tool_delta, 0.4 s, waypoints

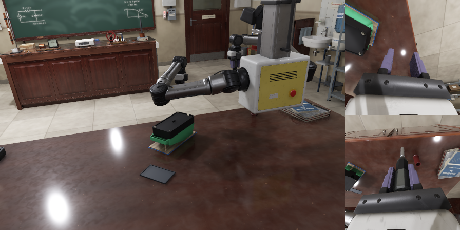R 406 451 1788, 0 100 0, 94 0 35, 29. L 23 545 1647, -1 100 1, 27 -1 96, 41. Base. Camera 779, -2 41 91, 100 6 0

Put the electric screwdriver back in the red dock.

R500500499500500500471 L500499500500500500501 B501500420
